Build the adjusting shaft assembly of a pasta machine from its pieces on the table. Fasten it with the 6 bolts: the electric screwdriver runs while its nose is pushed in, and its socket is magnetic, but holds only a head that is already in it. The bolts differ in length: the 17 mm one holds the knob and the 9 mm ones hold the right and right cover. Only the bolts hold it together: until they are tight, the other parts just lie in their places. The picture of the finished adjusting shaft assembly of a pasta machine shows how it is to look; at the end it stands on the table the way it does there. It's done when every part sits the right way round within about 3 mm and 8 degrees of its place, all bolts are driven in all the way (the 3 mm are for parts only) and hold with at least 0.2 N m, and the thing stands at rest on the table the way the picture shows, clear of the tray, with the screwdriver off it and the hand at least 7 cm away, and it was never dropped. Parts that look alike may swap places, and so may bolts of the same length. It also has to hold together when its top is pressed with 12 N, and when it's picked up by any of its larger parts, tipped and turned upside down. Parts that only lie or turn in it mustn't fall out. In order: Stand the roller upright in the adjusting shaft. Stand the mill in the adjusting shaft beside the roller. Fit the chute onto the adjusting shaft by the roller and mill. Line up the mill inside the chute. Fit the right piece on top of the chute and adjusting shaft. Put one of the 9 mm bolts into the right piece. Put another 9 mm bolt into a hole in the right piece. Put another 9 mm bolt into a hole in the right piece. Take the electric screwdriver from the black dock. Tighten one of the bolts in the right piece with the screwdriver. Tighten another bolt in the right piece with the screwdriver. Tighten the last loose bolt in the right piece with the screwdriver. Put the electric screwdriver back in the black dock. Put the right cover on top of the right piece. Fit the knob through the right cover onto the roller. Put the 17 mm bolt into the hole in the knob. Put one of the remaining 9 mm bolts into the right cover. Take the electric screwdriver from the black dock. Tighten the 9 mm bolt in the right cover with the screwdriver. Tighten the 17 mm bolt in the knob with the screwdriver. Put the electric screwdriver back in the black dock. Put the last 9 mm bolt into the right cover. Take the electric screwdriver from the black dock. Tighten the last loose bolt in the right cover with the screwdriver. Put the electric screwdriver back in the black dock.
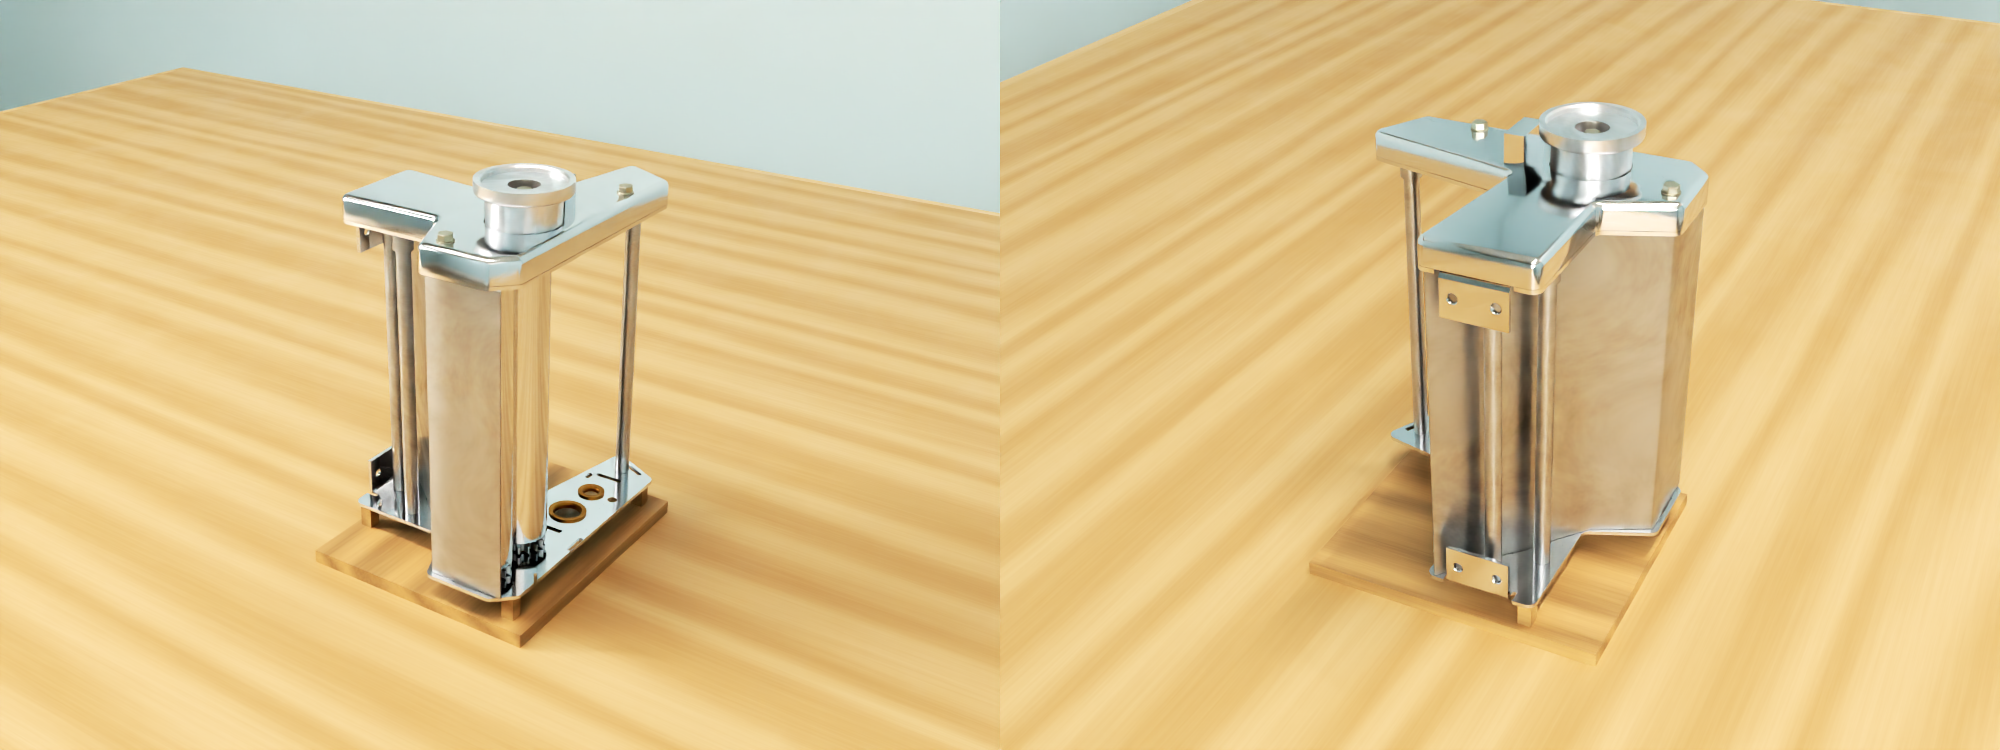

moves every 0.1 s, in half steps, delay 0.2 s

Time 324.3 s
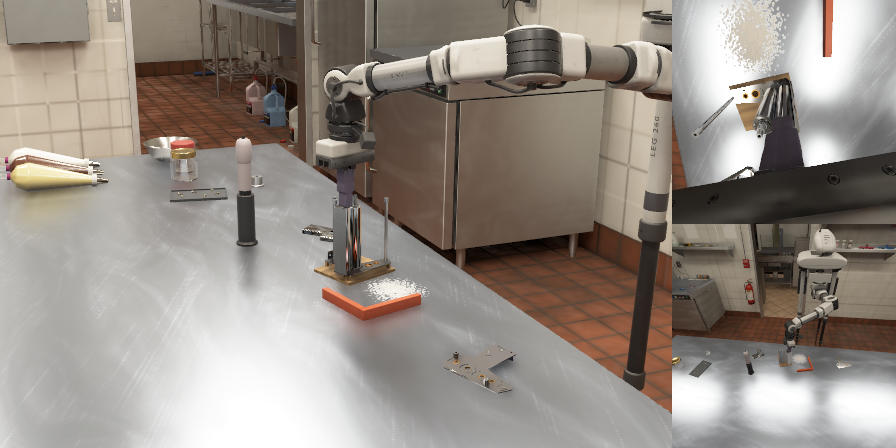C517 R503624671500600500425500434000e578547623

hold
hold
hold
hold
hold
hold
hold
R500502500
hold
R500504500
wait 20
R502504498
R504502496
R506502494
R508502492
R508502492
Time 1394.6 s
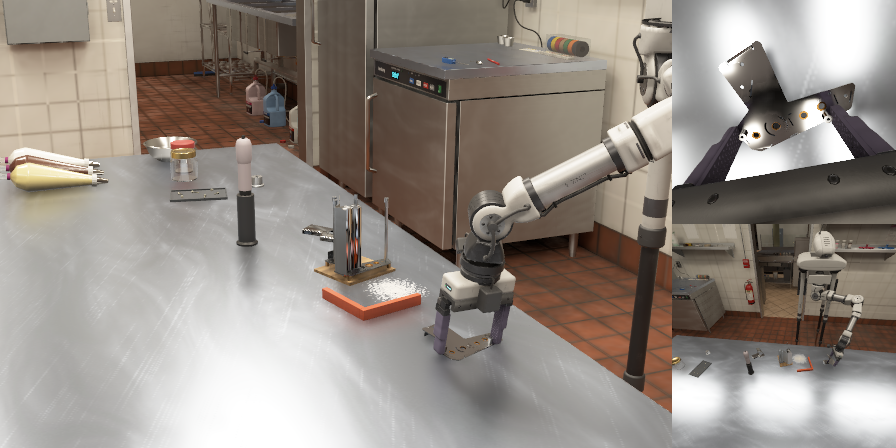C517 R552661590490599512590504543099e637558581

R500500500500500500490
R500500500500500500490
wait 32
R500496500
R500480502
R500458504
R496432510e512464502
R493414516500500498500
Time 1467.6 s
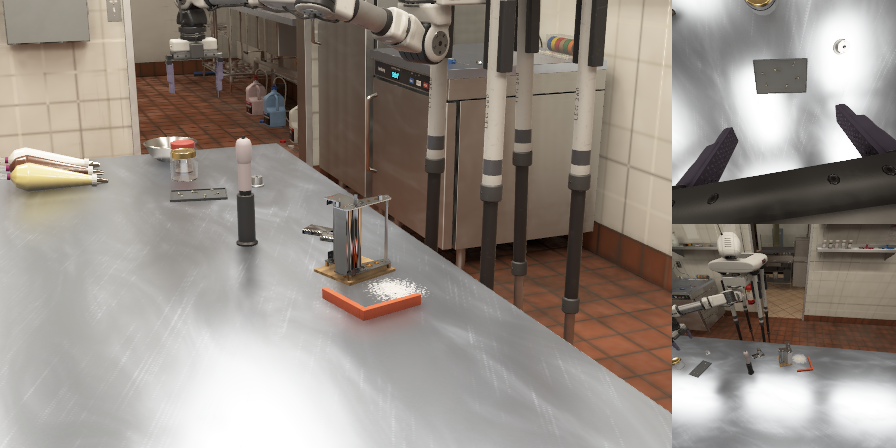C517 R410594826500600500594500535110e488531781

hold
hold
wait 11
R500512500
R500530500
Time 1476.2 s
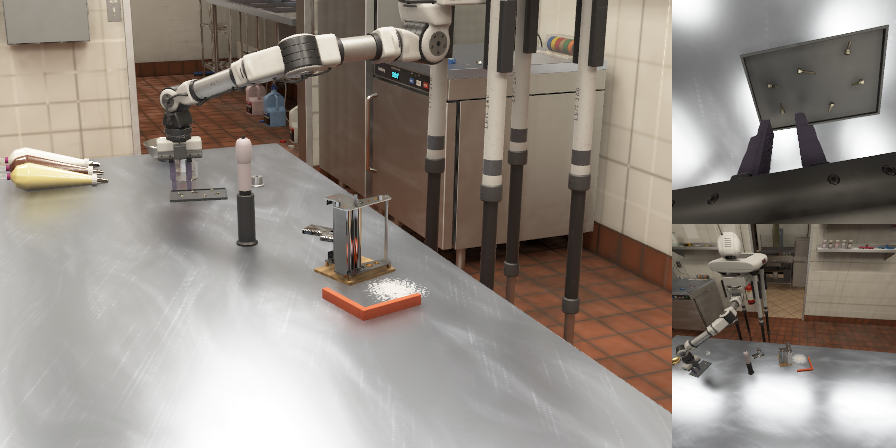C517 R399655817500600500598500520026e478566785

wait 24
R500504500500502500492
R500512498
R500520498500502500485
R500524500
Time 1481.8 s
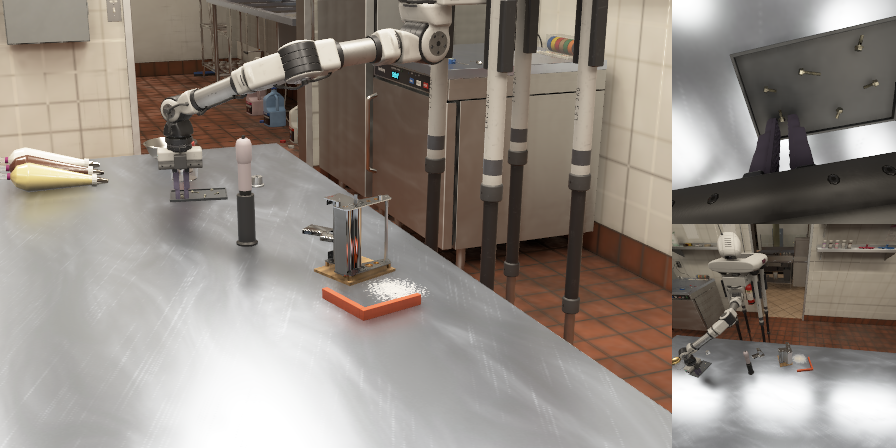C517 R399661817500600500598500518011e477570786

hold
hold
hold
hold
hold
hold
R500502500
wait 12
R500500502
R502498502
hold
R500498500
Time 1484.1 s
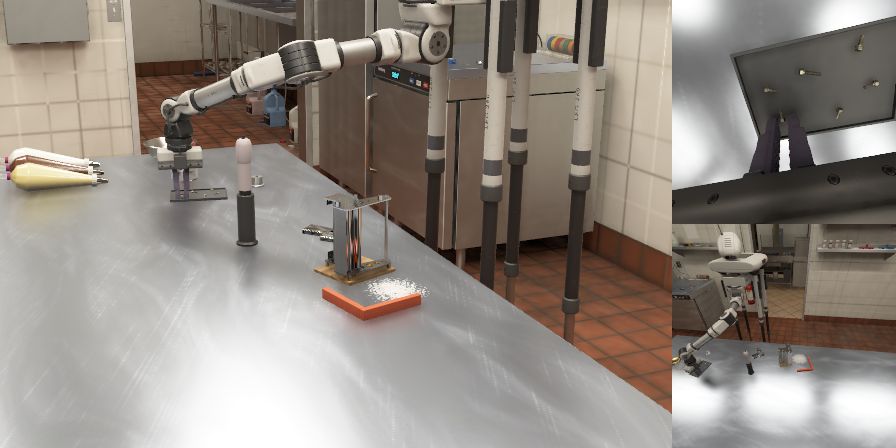C517 R399661817500600500598500518011e477570786

hold
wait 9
R498504500500498498500
R498506500
R498508500
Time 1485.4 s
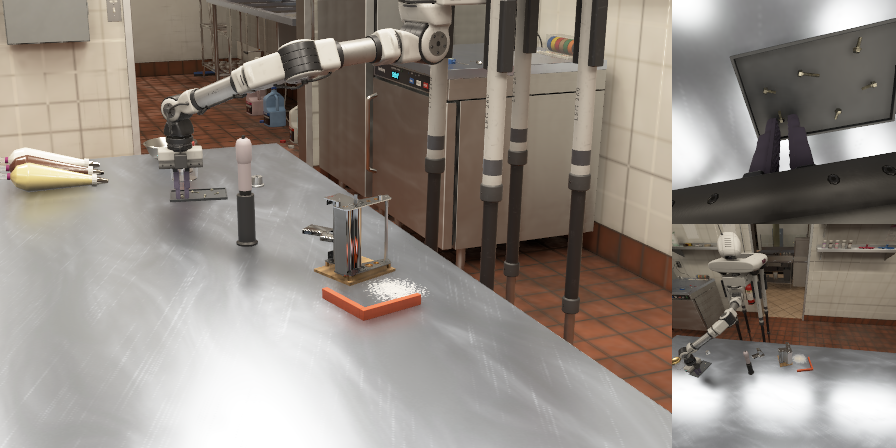C517 R399661817500600500598500518011e478570786

R500500500
hold
hold
hold
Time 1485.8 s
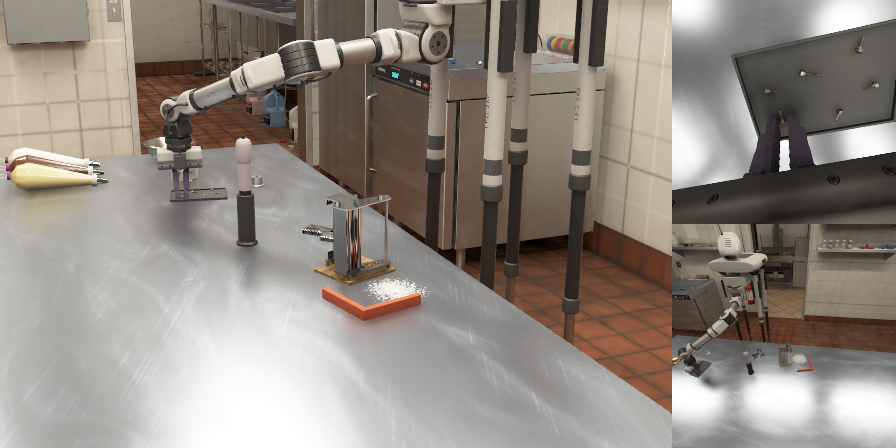C517 R399661817501600500598499519011e477570787

hold
hold
hold
hold
hold
R500502502
hold
hold
hold
R500504500
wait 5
R500502500500500500489
hold
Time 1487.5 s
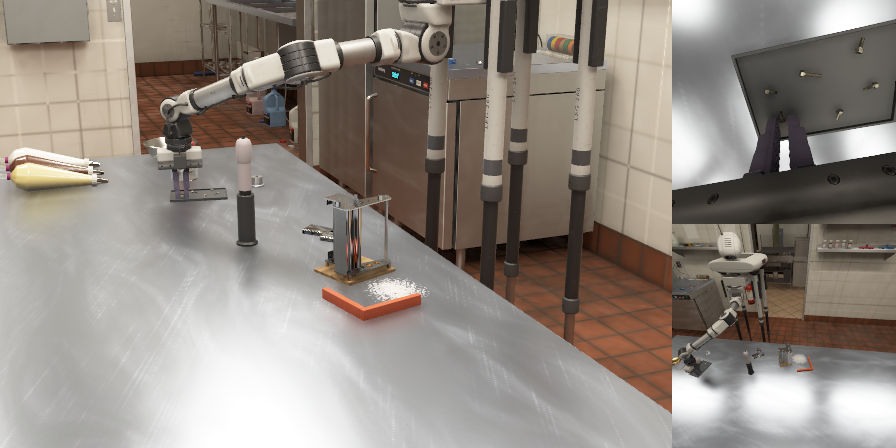C517 R399661817500600500598500519011e477570787

hold
hold
hold
hold
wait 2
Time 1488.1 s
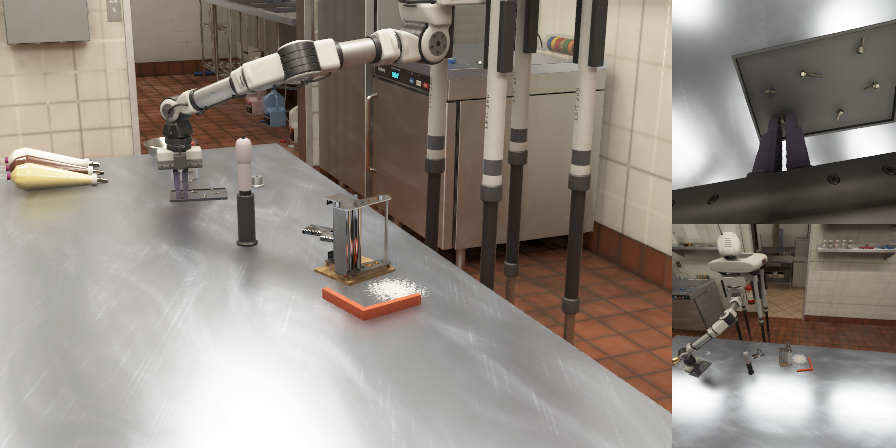C517 R399661817500600500598500519006e477570786

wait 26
R504486498
R510470492502502500500
R531468477504506500500
R559478462508510498500
R581488455510514496500
R593490455514516496500
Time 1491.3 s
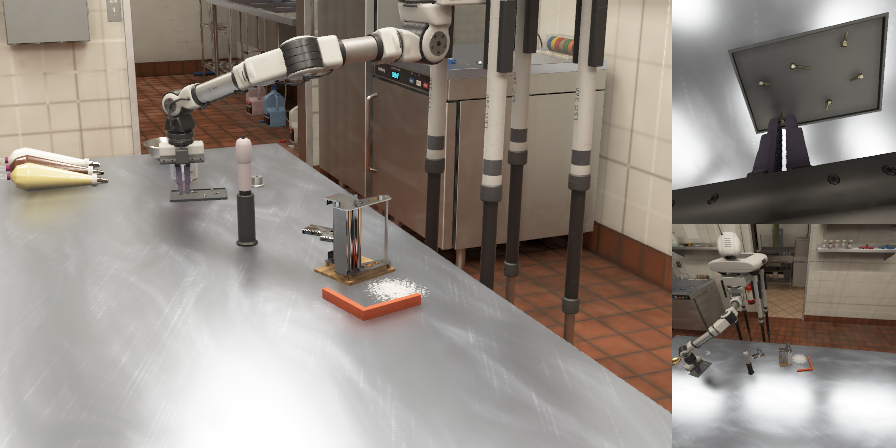C517 R402657815500600501599499517006e480567782

R597492457516520497500
R595490457518522499500
R593492459520524501500
R593494463522526505500
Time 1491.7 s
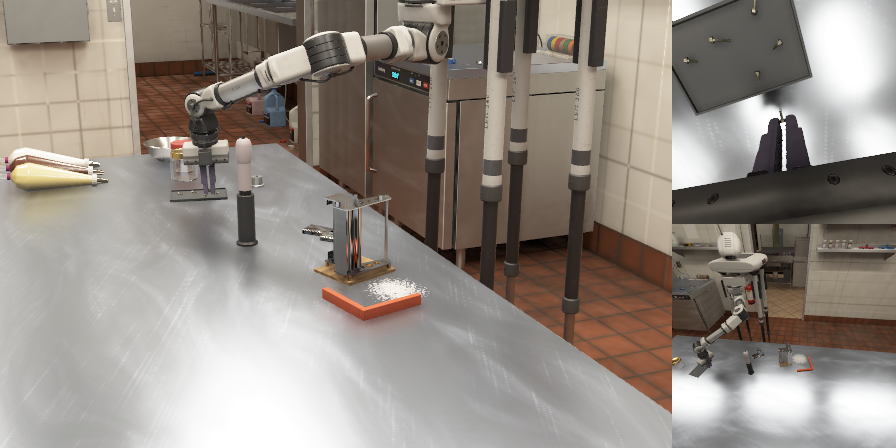C517 R421655806503599510600497505006e496563764

R595492465524530511500
R595490463525532515500
R593488463525532521500
R591486463525534529500
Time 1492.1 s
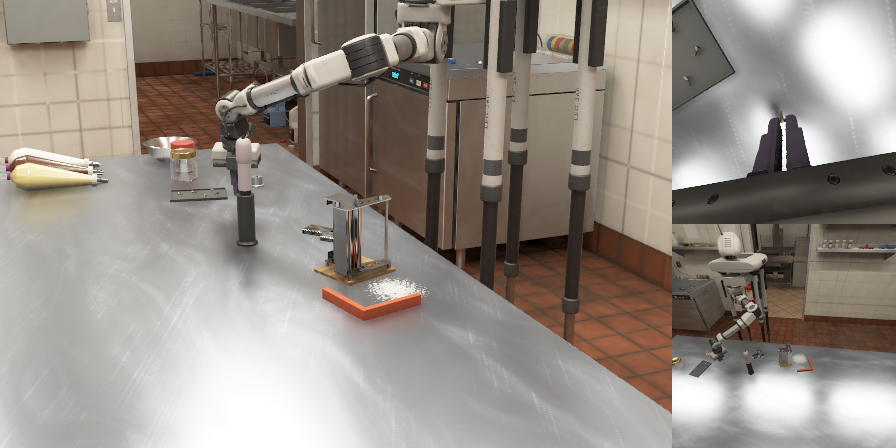C517 R441653797501597525599502485006e518564750

R587482455523534537500
R580478445520534545500
R572472438516534552500e667560519
R564468430510532558500
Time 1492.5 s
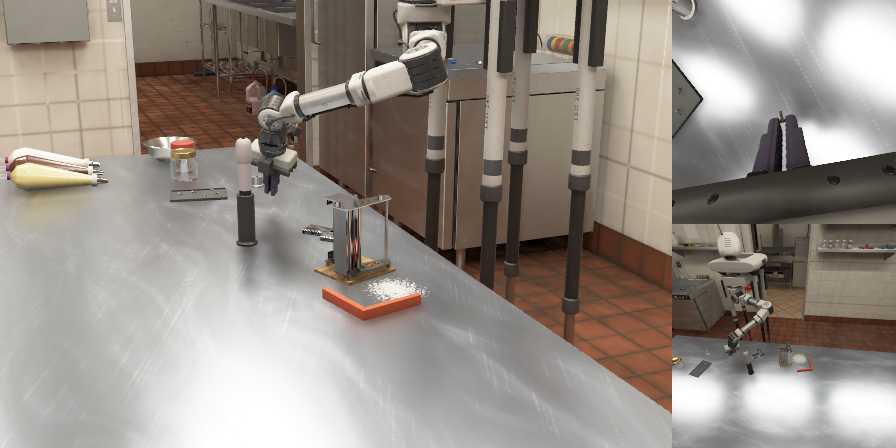C517 R461650789489590542589527464006e551570743

R555468422502528560500
R549468416494522562500
R545468414488518560500
R543468415484516557500
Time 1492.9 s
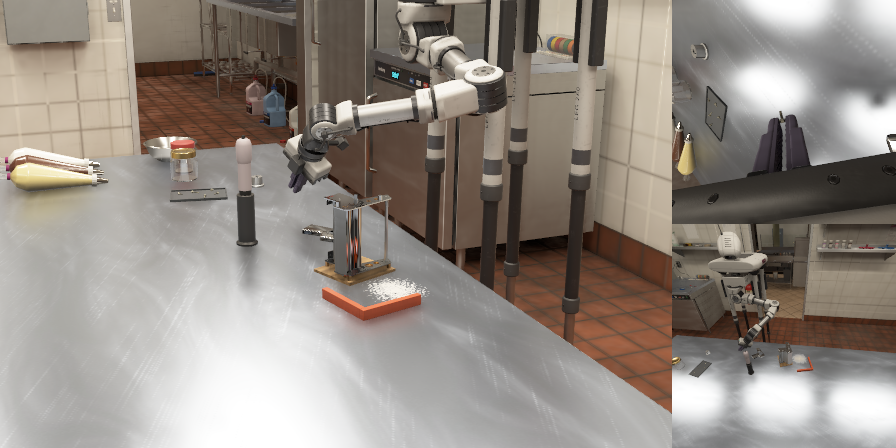C517 R475643774465577553560562449006e584582750

R541470413478512553500
R541472411476508549500e544556553
R541470409473506545500
R541468409471504543500
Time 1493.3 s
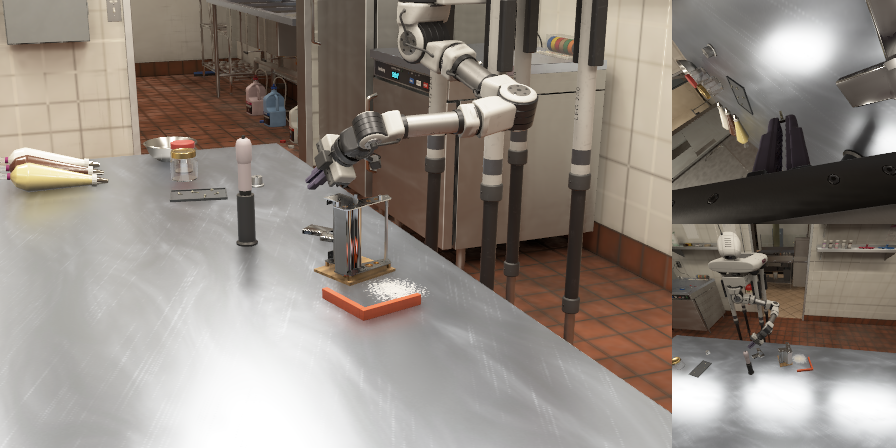C517 R485636755441563550523573436006e602594762

R543468407469500539500
R547472404469498537500
R547472404469498533500
R545470406469498529500
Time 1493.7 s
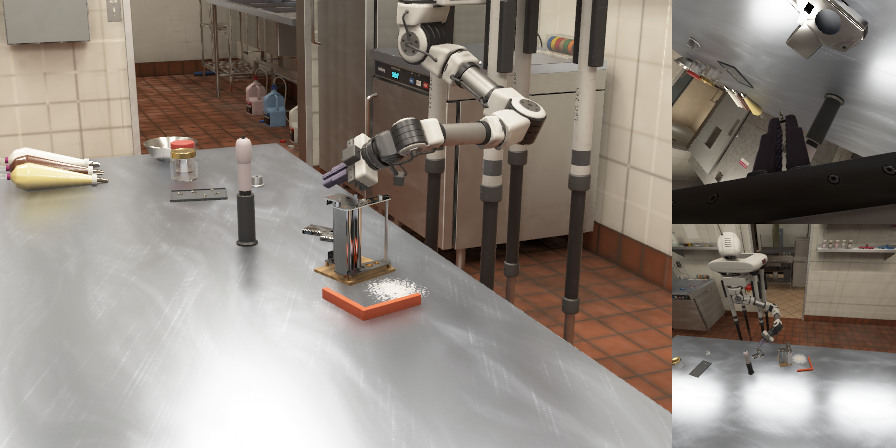C517 R494629735423551540499561421006e607604771

R547470408469496527500
R549474410469494525500
R551476410469494521500
R553474410471492519500
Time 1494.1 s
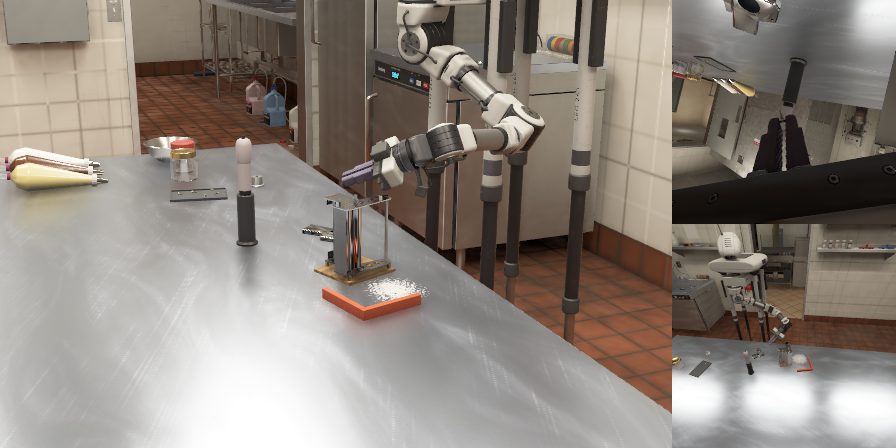C517 R504623715412540528489540409006e606608773

R555474410471492517500
R557474412473492517500
R555476420476494513500
R550480428478494511500
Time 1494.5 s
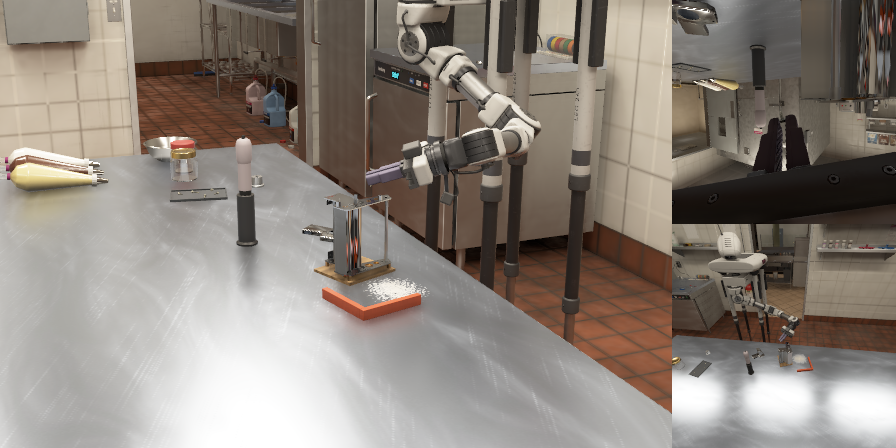C517 R516617695406531515490517402006e603607770

R536494449486494506500
R521510469494496502500
R510512486
R504504496498500500500
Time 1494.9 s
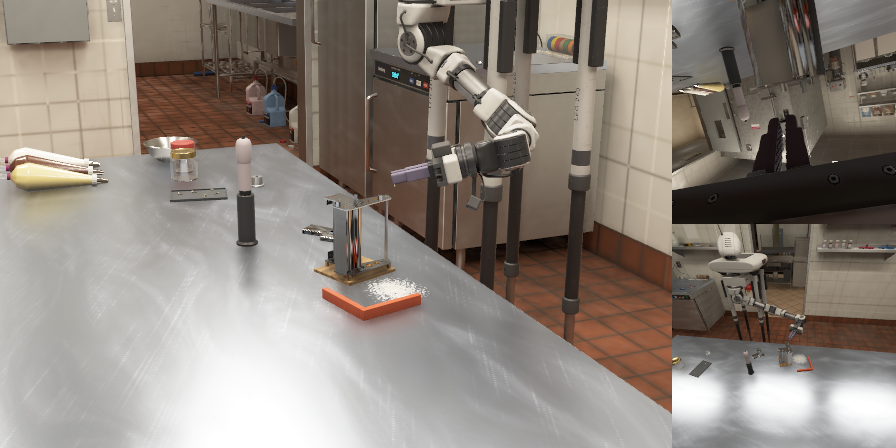C517 R527613680403524507493501400006e599603765

R500500500
hold
hold
hold
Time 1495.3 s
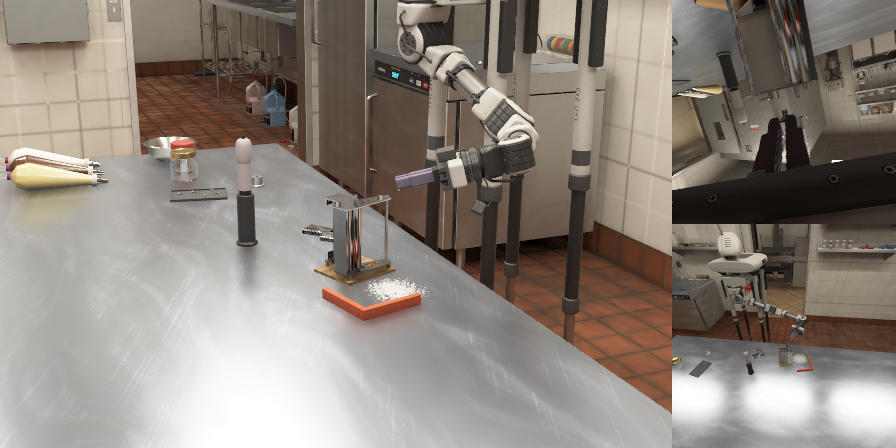C517 R528615678403524506493499400006e598603764

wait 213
R494502506
R488504514
R485506523
R485508525
R485508525
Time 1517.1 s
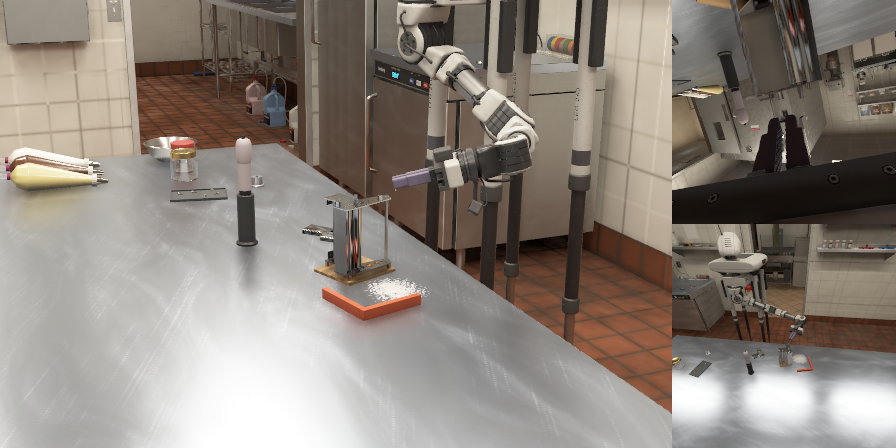C517 R526615680403524506493499400006e599604765

R485506523
R489512518
R492518510
R498514502
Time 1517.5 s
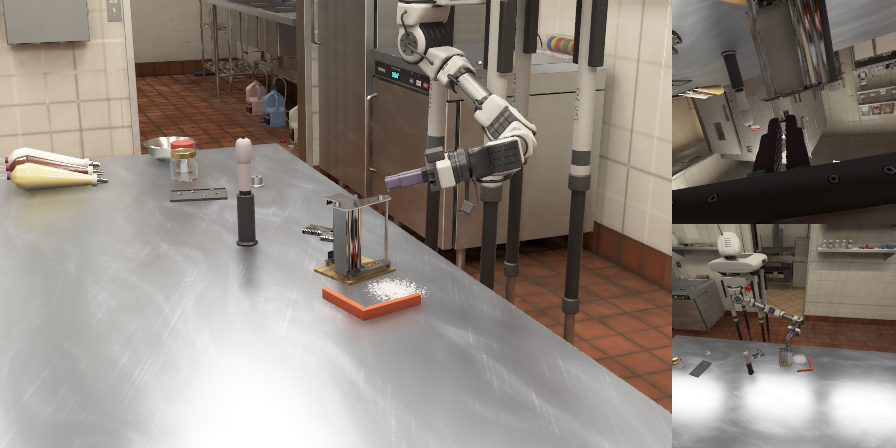C517 R523617686403524506493499400006e601608769

R500506500
R500500500
hold
hold
hold
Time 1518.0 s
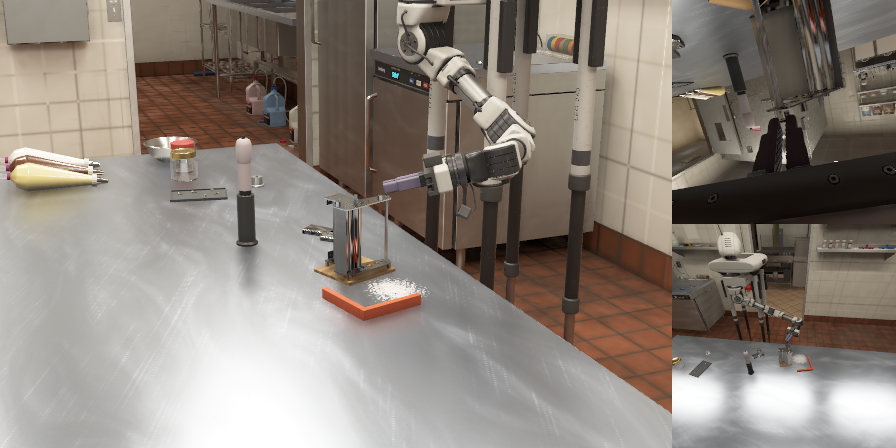C517 R522619686403524506493499400006e601610770

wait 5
R500502500
R500504500
R500506500
hold
R500504500
R498506500
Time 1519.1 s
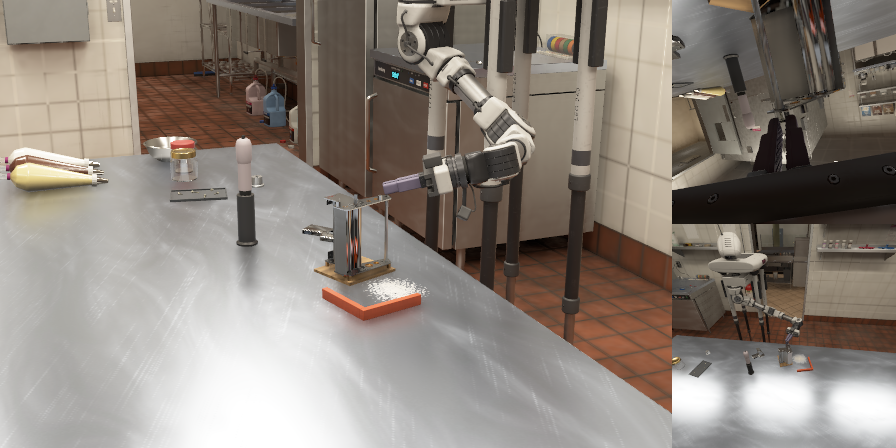C517 R523620686403524506493499400006e601610770

R498508500
R500500500
hold
hold
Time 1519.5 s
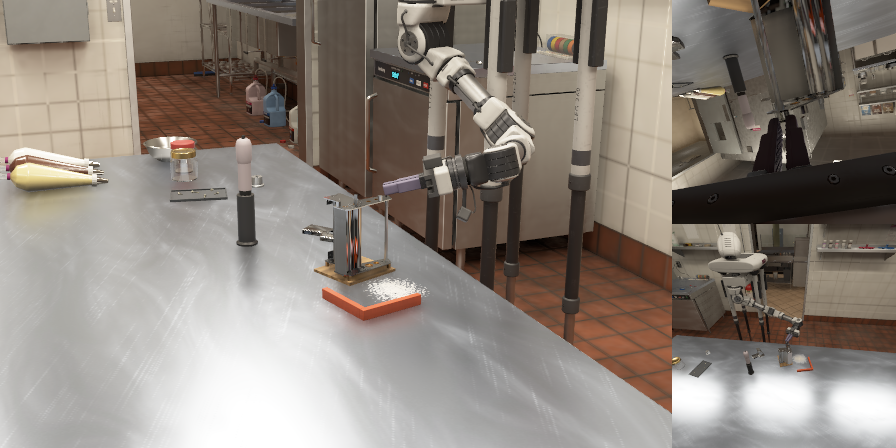C517 R523620686403524506493499400006e600611770

hold
hold
hold
hold
hold
hold
hold
R500502500
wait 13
R498502500
hold
R496502500502498500500
R498502500
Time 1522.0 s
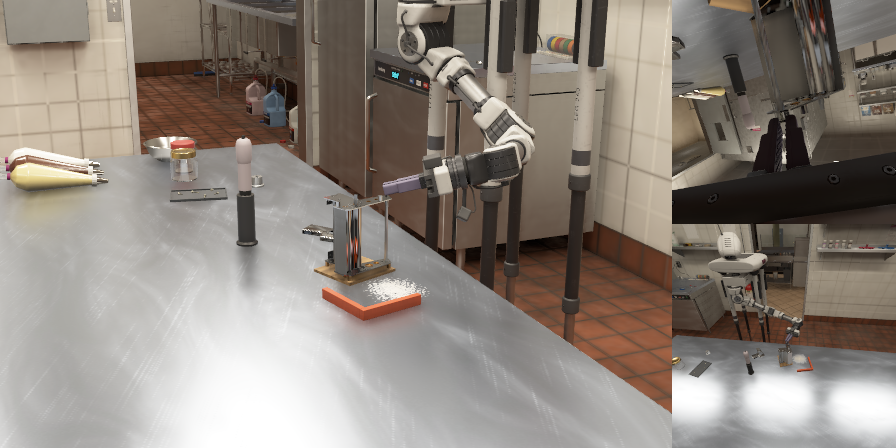C517 R522620686403524506493499400006e600611770

R500502498500500500500
hold
R500500500
R500500502
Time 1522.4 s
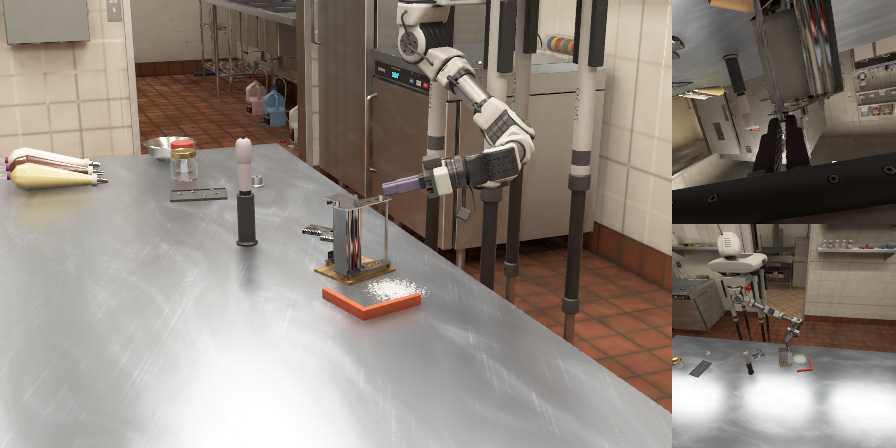C517 R522621686403524506494500400006e600611771

hold
R500502502
R498502502
R496502500
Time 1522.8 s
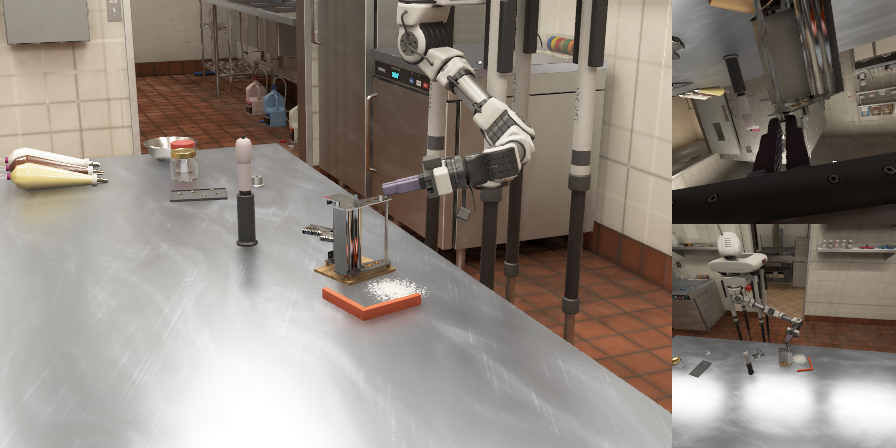C517 R522621686403524506494500400006e601611771

R498502498
R498502498
R498502496
R500502496
R502502498
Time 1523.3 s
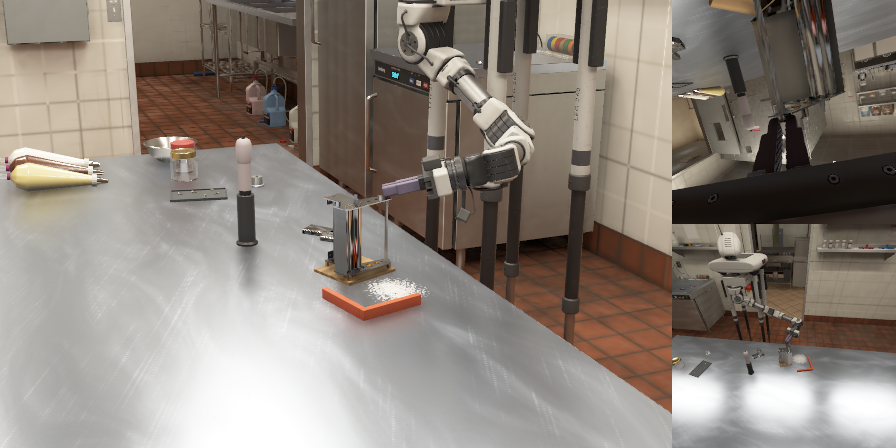C517 R522621686403524506494500400006e600611771

hold
R500502500
R500502502
R500502504
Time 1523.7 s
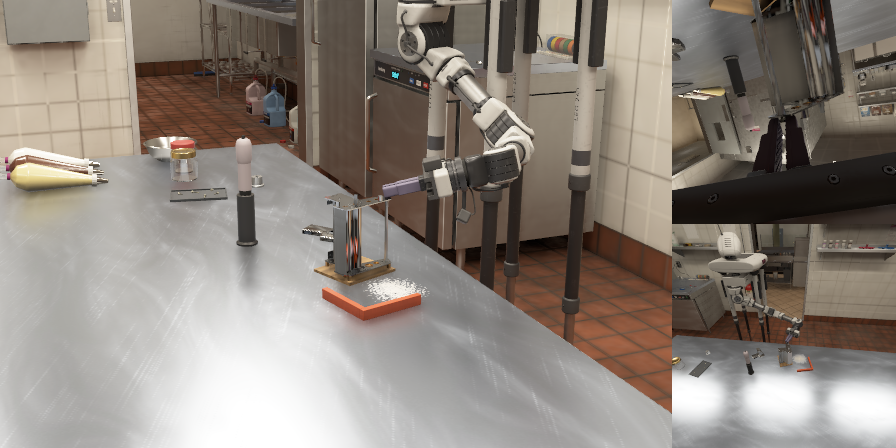C517 R522621686403524506494500400006e600611771

R498504502
hold
R496502500
R498502498
hold
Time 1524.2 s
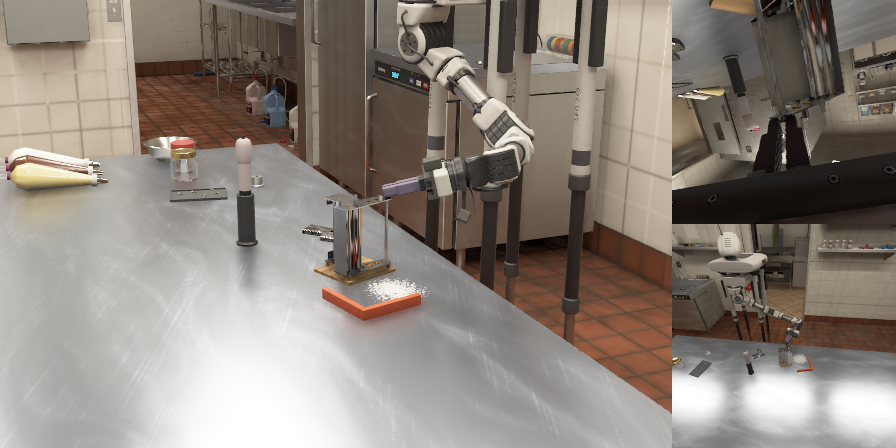C517 R522621687403524506494500400006e600611771

hold
hold
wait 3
Re466536505
hold
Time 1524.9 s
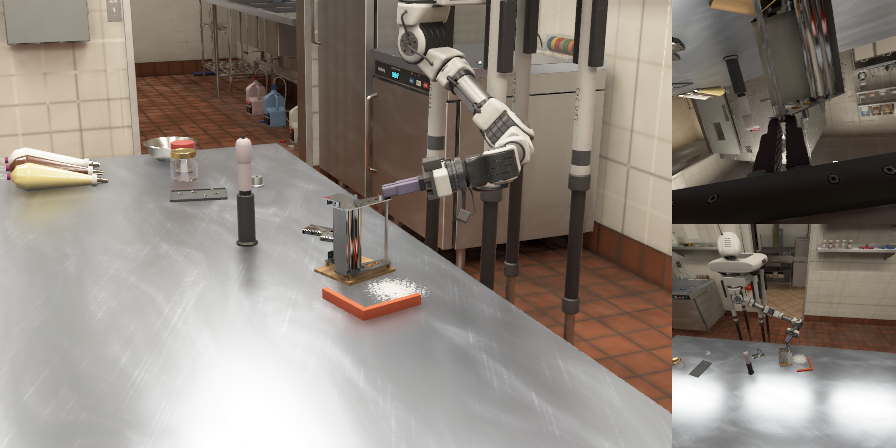C517 R522621686403524506494500400006e600611771

hold
hold
hold
hold
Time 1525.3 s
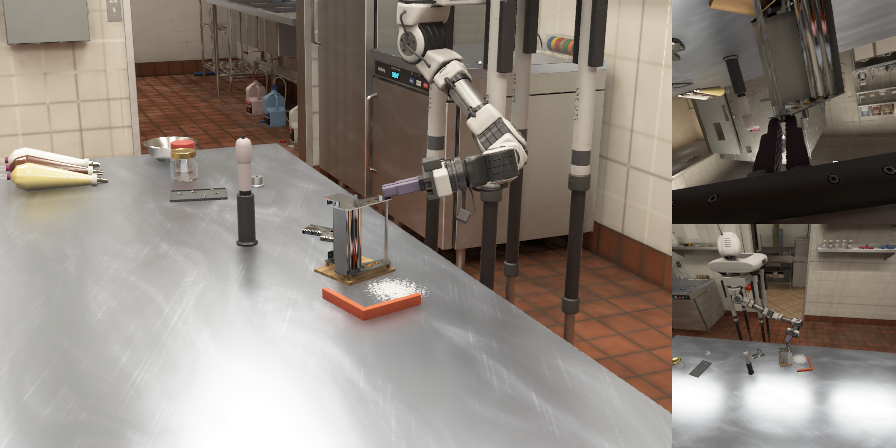C517 R522621686403524506494500400006e596616771

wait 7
R500502498
R500502500
hold
hold
R500502502
R498502502
R496500500
hold
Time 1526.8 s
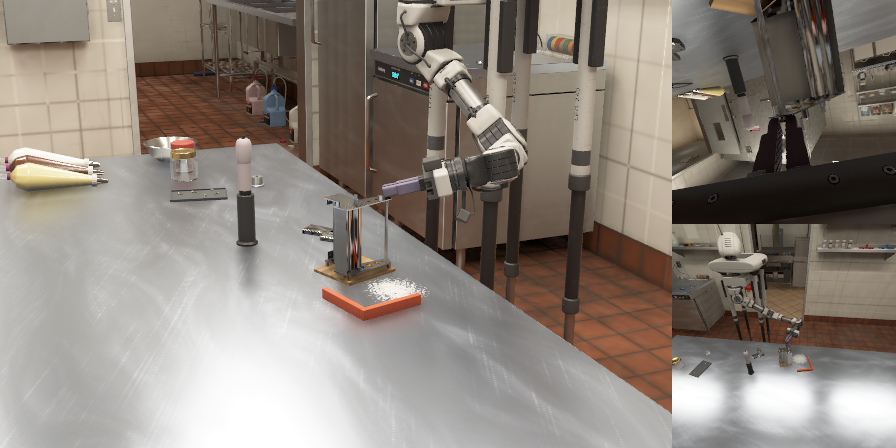C517 R522621687403524506494500400006e596616772

R498502498
R498502496
R500502496
hold
R500502498
